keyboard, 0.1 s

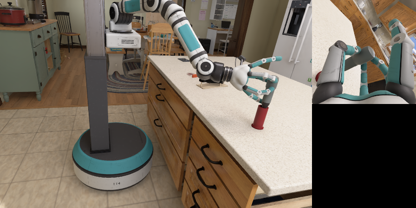R 453 227 751, 96 7 -29, -29 1 -96, 35, tips 0 -26 143, 89 -29 145, 16 20 144, -15 20 144, -89 -29 145. Base. Camera 1184, 3 41 91, 100 -6 0

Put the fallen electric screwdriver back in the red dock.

> x6 thumb 0 -26 17 middle 3 21 10 ring -1 19 9
